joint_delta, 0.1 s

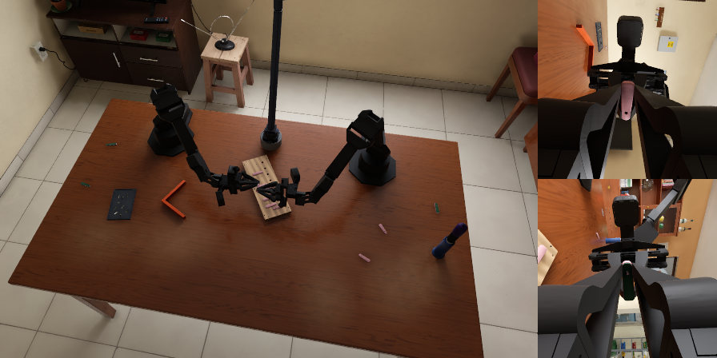R joints 43 24 109 122 60 -51, 349 5 176, 0 100 0, 0 0 100, 10. L joints 38 23 109 117 63 -49, 374 25 176, 0 -100 -1, -1 -1 100, 12. Camera 1114 200 1395, -54 -10 -83, -18 98 -1

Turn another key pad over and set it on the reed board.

R500500500500500500518 L500500500500500500490
